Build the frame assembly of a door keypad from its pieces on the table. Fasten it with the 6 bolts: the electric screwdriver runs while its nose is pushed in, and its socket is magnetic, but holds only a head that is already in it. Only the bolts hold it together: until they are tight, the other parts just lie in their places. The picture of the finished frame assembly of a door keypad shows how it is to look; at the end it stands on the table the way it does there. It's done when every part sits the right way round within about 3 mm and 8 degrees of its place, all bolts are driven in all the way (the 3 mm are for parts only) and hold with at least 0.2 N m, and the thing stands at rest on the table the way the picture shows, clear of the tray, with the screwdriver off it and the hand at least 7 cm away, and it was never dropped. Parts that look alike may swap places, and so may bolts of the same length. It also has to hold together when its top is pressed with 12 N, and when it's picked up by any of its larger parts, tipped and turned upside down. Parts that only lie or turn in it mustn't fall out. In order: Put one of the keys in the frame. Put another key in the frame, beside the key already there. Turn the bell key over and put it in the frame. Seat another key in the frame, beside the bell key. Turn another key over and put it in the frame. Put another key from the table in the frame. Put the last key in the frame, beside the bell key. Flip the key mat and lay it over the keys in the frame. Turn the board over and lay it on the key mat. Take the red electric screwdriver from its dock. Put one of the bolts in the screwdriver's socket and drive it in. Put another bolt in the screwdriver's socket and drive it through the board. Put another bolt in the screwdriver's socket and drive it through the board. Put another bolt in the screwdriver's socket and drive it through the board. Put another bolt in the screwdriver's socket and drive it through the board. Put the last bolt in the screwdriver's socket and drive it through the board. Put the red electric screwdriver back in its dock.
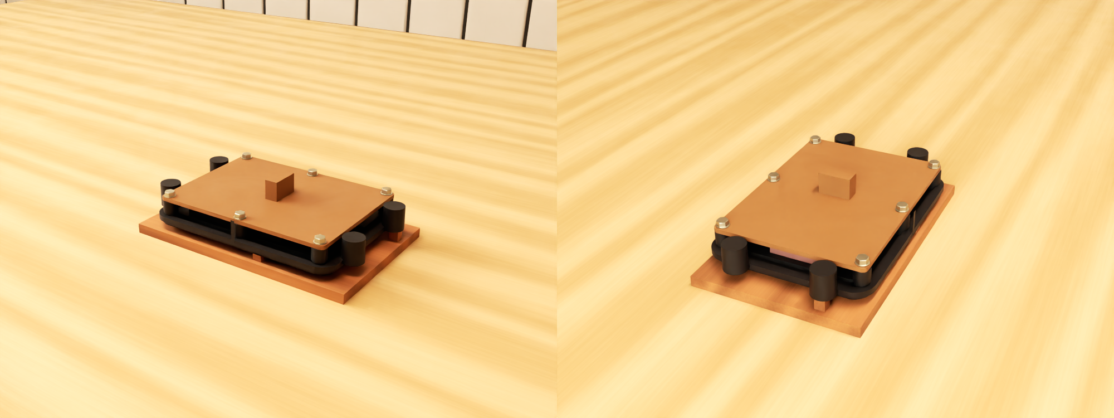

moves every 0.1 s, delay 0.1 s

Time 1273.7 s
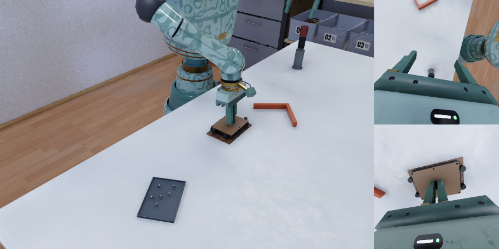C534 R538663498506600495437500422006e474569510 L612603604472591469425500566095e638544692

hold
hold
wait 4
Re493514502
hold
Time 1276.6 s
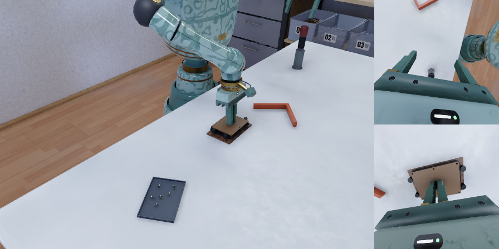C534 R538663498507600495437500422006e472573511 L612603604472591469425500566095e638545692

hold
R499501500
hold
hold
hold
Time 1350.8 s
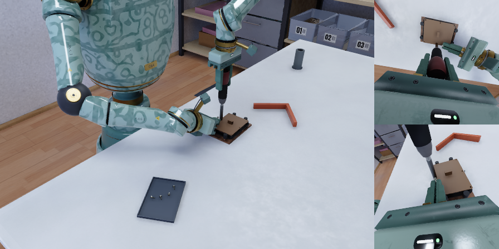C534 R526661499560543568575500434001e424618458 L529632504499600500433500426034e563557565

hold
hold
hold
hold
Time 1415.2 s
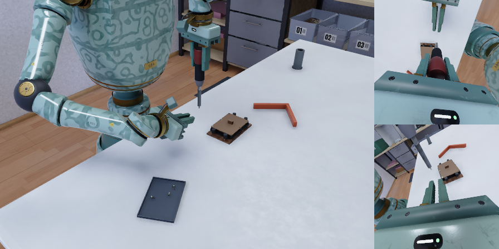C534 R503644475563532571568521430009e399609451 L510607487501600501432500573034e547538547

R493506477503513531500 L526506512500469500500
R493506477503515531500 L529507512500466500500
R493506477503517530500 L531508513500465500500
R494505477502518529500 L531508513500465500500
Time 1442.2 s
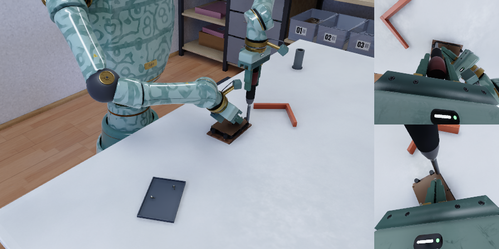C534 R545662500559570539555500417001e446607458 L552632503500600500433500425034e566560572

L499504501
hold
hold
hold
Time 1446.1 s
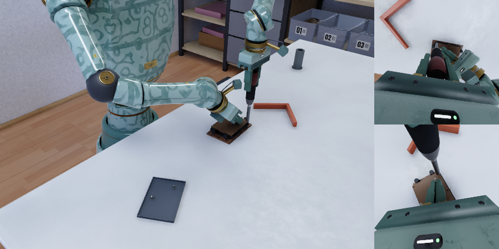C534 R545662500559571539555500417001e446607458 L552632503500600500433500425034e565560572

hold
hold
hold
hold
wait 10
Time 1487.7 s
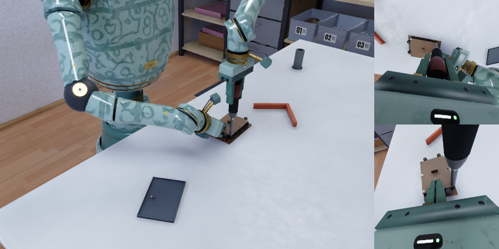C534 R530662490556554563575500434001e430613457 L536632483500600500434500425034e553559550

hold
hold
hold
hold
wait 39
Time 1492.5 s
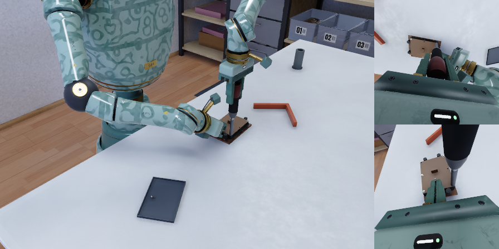C534 R530662490556554563575500434001e430613457 L536632483500600500433500425034e553559550

L500499500
L500496500
L500489500
L500481500
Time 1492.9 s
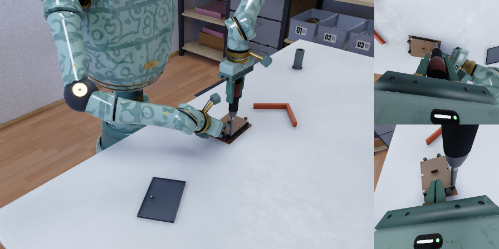C534 R530662490556554563575500434001e430613457 L536631483499600500433500425034e554558551

R499499499 L499474501
R497497497 L499473501
R493492494 L500472500
R489487491501500499500 L500472501
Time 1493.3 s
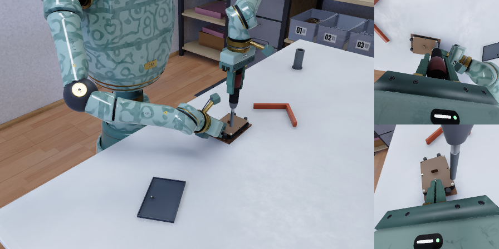C534 R530661490556554563575500434001e429613456 L536622483499600500433499425034e554553552

R483483489503500497500 L500473501
R476481488506500495500 L500474501
R467481488510499491500 L497476501
R461481489514499488500 L492479501
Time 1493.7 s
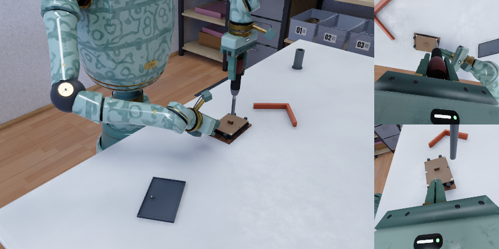C534 R523655485558550565574500433001e421611453 L536611483499600500433499425034e554546553

R463483493515500488500 L484483501
R470485497513500489500 L477487503
R481489502510500491500 L469492504
R491493505506499494500 L464496505
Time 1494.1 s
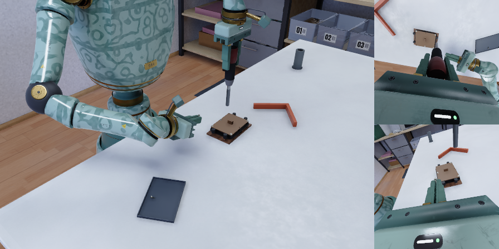C534 R509648482564529571575500433001e404613454 L531605483499600500434499425034e553542552

R498496506503499497500 L462500504
R502498505 L464502504
L470503503
L478503502
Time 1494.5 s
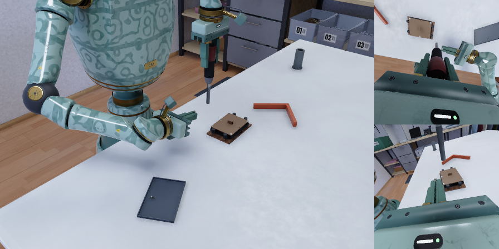C534 R506646483565519574575500434001e403615456 L514604485499600500433499425034e549541549

L487504502
L494503501
L498501500
hold
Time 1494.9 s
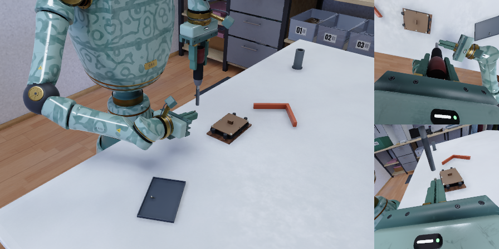C534 R506646484565519574575500434001e403615456 L508606486499600500433499425034e548543546

hold
R500499501 L500499501
hold
hold
hold
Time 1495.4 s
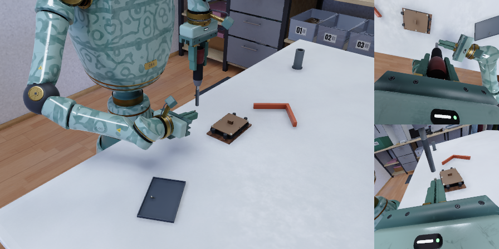C534 R506645484565519574575500434001e403615456 L508606486499600500433499425034e548543546

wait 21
R500499501
R501497502
R502496503
R502495504
R502494505
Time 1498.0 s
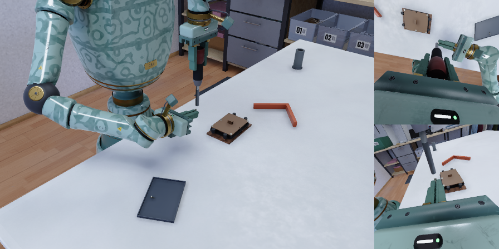C534 R507644484565519574575500434001e403615456 L508606486499600500433499425034e548543546

R502494504
R502494502
R502496501
R501497501
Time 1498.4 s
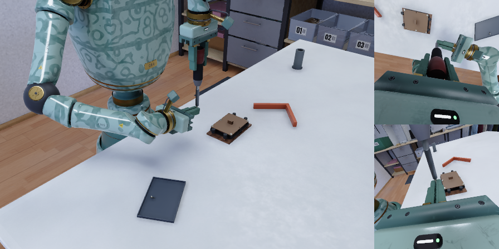C534 R508642486565519574575500434001e403615456 L508606486499600500433499425034e548543546

hold
hold
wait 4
L499500500500507500500
L499500500500516500500
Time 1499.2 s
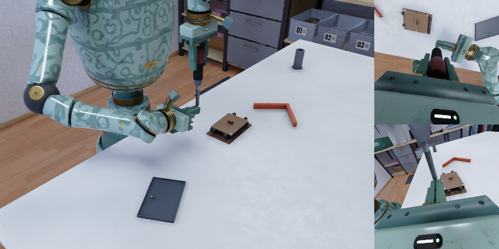C534 R508642486565519574575500434001e403615456 L508606486499600500433500425034e548543546

L499500501499522501500
L500499501499524501500
L500499500500524501500
L499500500500523500500
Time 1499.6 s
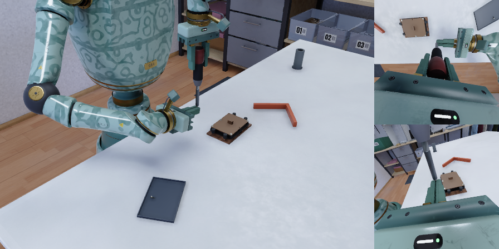C534 R508642486565519574575500434001e403615456 L508606486499600500415500448034e547541546

L499500500499523500500
L499499500499523501500
L500499500500523501500
L499500500500523500500
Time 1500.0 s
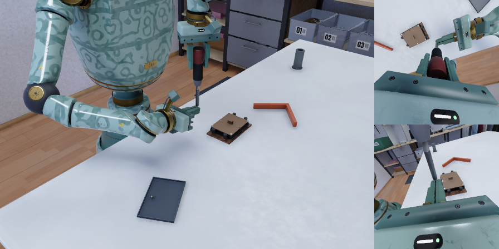C534 R508642486565519574575500434001e403615456 L508606486500600501402500480034e547540546

L499500500499523500500
L499499501499524501500
L500499501500523501500
L499498500500523500500
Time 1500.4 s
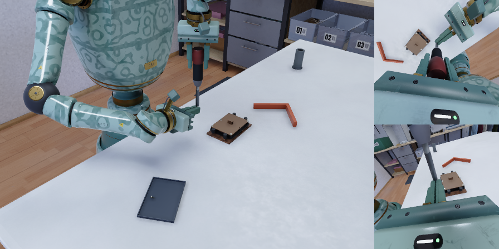C534 R508642486565519574575500434001e403615456 L508606486500600501401500514034e546539546

L499498500500523500500
R499500500 L499498500500523501500
L500498501500523501500
L500498501500523500500
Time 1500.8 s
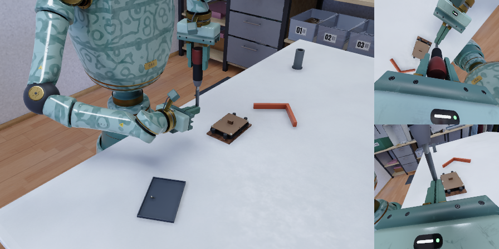C534 R508642486565519574575500434001e403615456 L508606486500600501412500547034e546538546

L499498501500524500500
L499498501500523500500
L499498501500516500500
L500498501500507500500
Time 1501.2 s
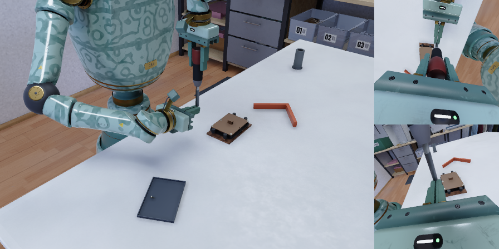C534 R508642486565519574575500434001e403615456 L508606486500600501433500575034e546537546

hold
hold
hold
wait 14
R500500501500500500514
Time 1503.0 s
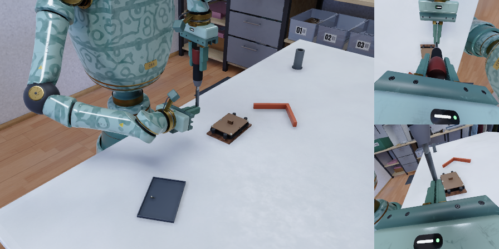C534 R508642486565519574575500434001e403615456 L508606486500600500438500579034e546537546

R500500501500500500508
L499498500
hold
R499500499
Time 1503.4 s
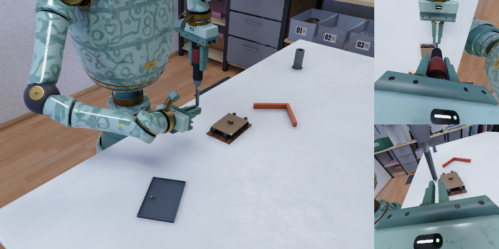C534 R508642486565519574575500434009e403615456 L508606486500600501438500579034e546537546

R497500497
R494500493500501501500
R491501489502501505500
R489503485504502510500 L500499501500499500500
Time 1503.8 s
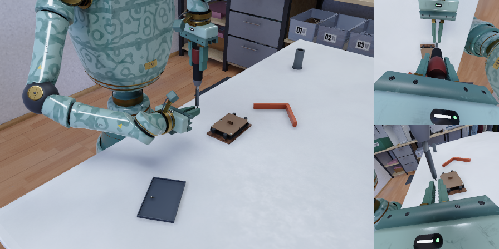C534 R507642484565519573575500434009e402614455 L508606486500600501438500579034e545537546

R489503482507504516500 L502500503500496500500
R489503482509506522500 L505501506500491500500
R491504483511508528500 L510503511500484500500
R494503484512510530500 L515505515500477500500
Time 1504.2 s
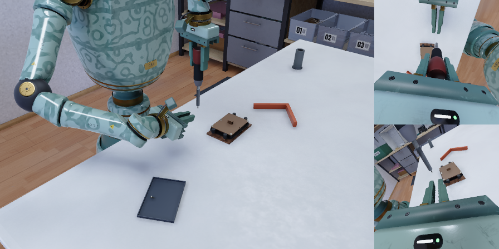C534 R503643477564527572568523431009e399610451 L509607487500600501433500574034e547537547

R495503485512512531500 L518507518500471500500
R494504484512513531500 L519508520500467500500
R493504484512515530500 L519507521500465500500
R493503484511516530500 L520507520500465500500
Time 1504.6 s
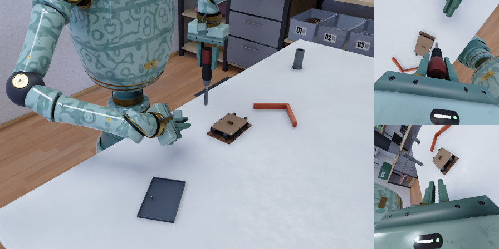C534 R500645470560542568537561430009e399603446 L516610494500600500409500542034e553539554

R493503484511517529500 L520507519500465500500
R493503484510518529500 L520508519501465500500
R494504484510519528500 L520509519501465500500
R494503483509520528500 L520509520500465500500
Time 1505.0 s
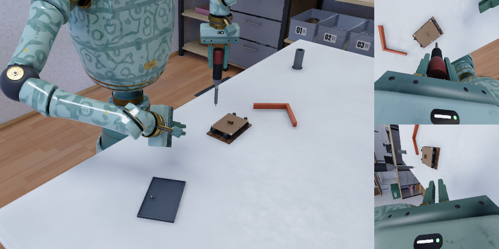C534 R498647464556555562495577437009e399596442 L524613501500600500400500497034e560543563

R494503484509522527500 L520508520500466500500
R494503485508523526500 L518508519500467500500
R493504485507524526500 L515511516500472500500
R493503484507524525500 L512513513500478500500
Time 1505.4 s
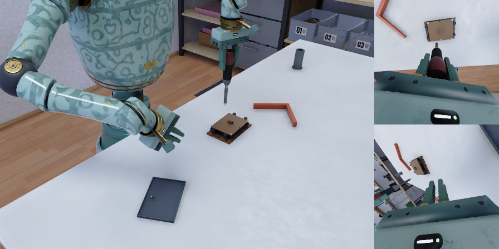C534 R495648457549568554447573457009e400592439 L533617509499600500415499448034e565547574

R494503483506525524500 L507514509501486500500
R494503483505526523500 L504513504501493500500
R493503484504528522500 L501510502500497500500
R493503484504528521500 L500506501
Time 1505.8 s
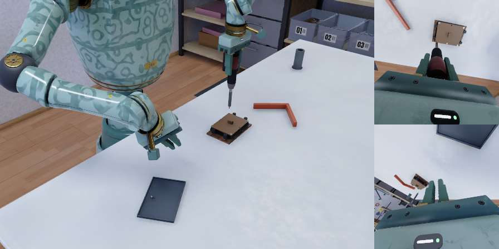C534 R493650449541579545414550489009e402588437 L537623514499600500433500426034e567552578

R493503484503529521500 L499502501
R493503484503529520500
R493504484502530519500
R493504484500531518500
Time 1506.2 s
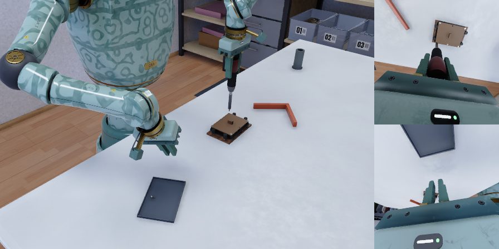C534 R489652441530589534408518535009e404586436 L537626514499600500434499425034e567553578

R494503485499531517500
R495503485499532516500
R495504484498532514500
R494503484497532513500
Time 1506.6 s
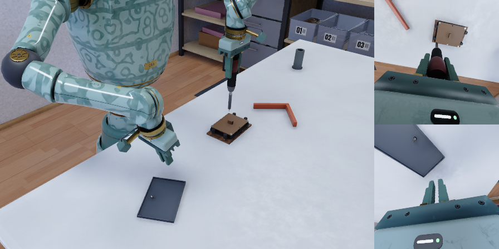C534 R487653435519596522432497573009e407585436 L537626514499600500434499425034e567553578

R494503485496533513500
R494504484495533512500
R493505484495532510500
R492507483494530509500
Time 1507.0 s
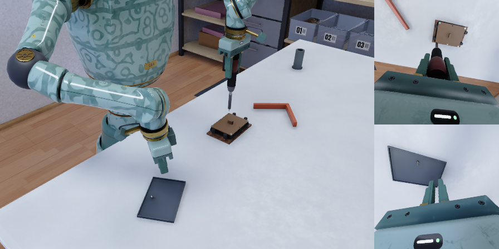C534 R484655428509599510475492597009e410585436 L537626514499600500434499425034e567553578

R492511482495525507500
R492515481496518505500
R493518483497510503500
R495519488498504501500
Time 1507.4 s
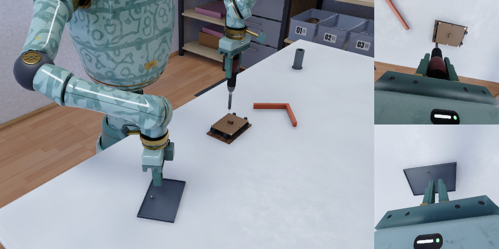C534 R481660420500600502513498599009e413587436 L537626514499600500434499425034e567553578

R497514493
R499508497
hold
hold
